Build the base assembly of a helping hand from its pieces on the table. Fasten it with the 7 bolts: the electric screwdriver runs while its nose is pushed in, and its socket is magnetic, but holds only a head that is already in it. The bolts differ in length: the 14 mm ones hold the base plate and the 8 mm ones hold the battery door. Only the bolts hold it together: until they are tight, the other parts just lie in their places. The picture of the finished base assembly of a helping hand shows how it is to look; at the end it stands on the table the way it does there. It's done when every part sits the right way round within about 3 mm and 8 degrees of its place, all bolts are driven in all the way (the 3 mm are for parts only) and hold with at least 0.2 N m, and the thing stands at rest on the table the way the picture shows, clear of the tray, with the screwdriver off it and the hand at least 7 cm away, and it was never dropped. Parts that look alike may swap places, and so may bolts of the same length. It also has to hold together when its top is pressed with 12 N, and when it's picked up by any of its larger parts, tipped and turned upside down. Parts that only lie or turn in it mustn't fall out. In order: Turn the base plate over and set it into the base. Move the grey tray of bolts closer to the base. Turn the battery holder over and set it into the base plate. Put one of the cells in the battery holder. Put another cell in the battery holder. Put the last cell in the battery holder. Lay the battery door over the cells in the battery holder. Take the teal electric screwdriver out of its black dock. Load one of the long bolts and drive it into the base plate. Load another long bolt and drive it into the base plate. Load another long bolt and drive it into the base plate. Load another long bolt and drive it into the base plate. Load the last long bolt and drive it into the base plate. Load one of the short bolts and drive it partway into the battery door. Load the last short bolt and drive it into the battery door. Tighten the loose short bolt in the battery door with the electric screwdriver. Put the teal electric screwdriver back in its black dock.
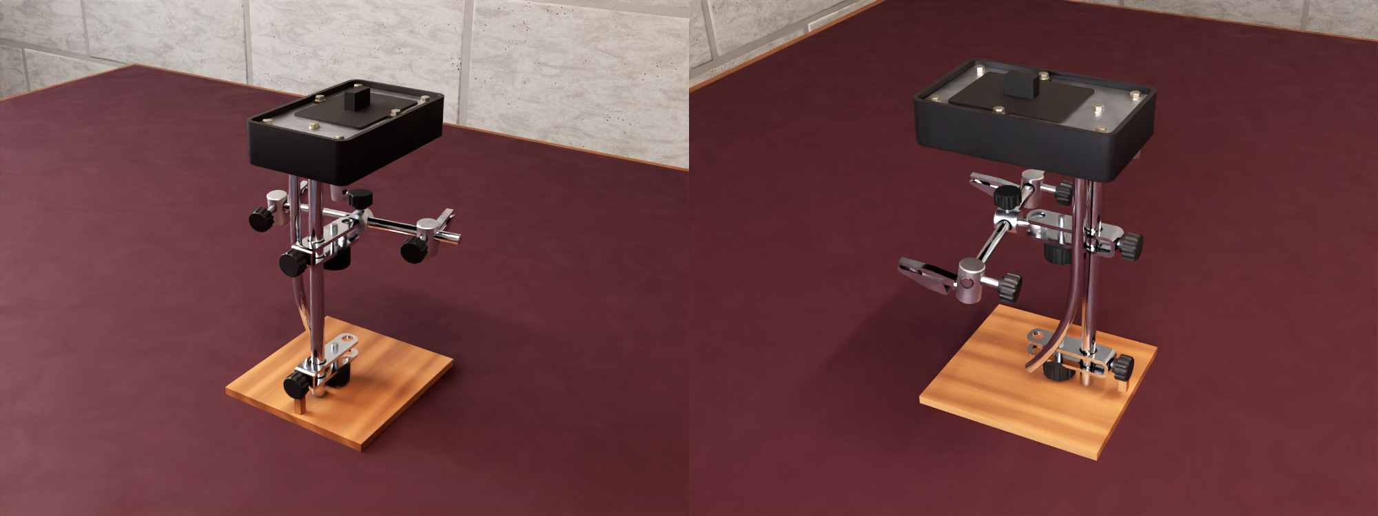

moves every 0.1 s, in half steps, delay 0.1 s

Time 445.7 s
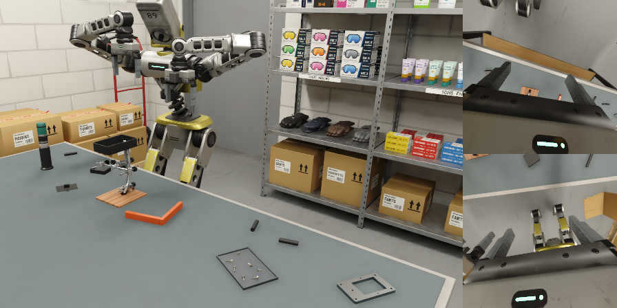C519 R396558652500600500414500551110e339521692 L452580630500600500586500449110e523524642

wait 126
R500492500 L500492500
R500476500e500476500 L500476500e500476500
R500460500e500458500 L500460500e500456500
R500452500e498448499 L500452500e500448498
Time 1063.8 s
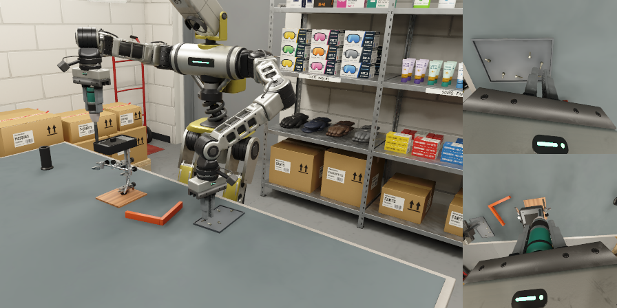C519 R395570550499600500412500547034e381525621 L485641513500600501429500430010e538554549

hold
hold
R499512499
hold
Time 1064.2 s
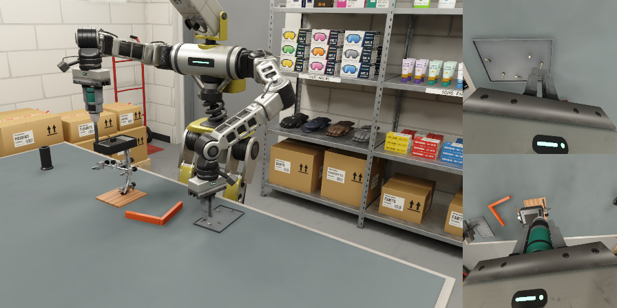C519 R395570550499600500412500547034e381525621 L485641513500600501429500430010e538554549

hold
R499512499
hold
hold
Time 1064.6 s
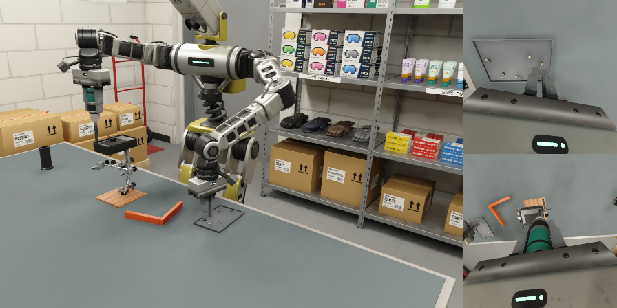C519 R395571550499600500412500548034e381525621 L485641513500600501429500430010e538554549

R499512499
hold
hold
R499512499
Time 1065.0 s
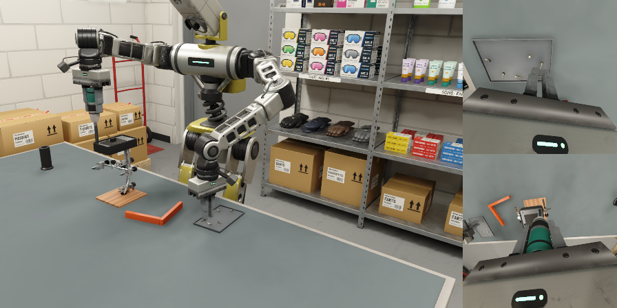C519 R395571550499600500412500547034e381525621 L485641513500600501429500430010e538554549

hold
hold
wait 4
Re494548494
hold
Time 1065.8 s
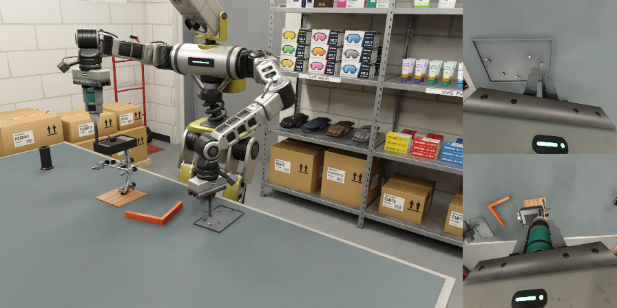C519 R395571550500600500412500547034e381525621 L485641513500600501429500430010e538554549

hold
hold
hold
hold
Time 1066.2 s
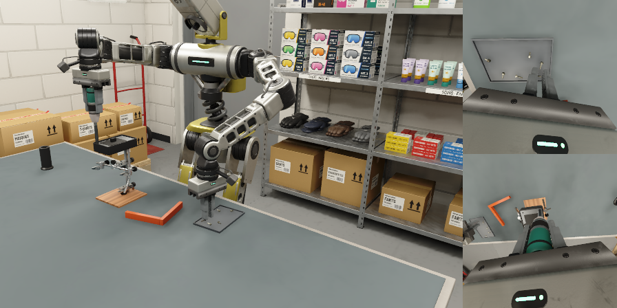C519 R395571550500600499412500547034e381530620 L485641513500600501429500430010e538554549

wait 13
R499510499
R499506499
R499500501
R499496501
R499492501
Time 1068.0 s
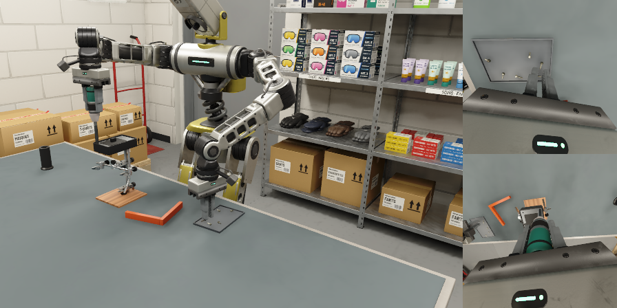C519 R395570550500600499412500547034e381530620 L485641513500600501429501430010e538554549

R500490500
R500486500
hold
hold
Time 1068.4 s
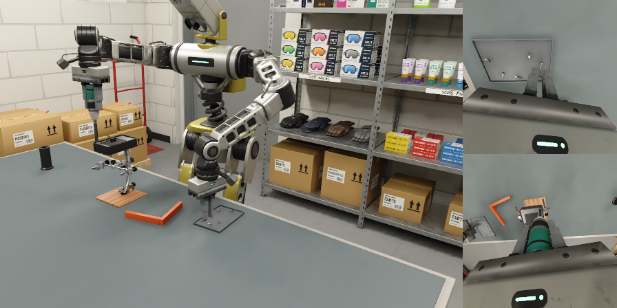C519 R395568550499600499412500548034e381529620 L485641513500600501429501430010e538554549

hold
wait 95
L500502500
L500506500
L500510500
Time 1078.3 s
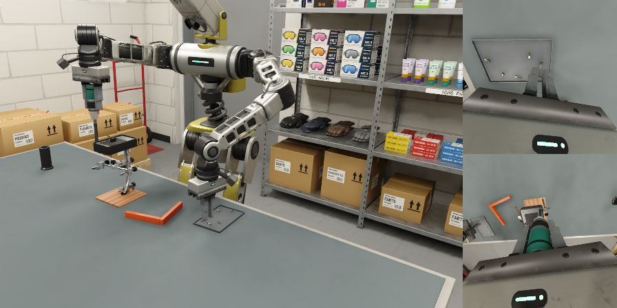C519 R395568550499600500412500548034e381529620 L485642513500600501429501430010e538554549

L500510500500502500500
L500510500
L500508500
L500508500
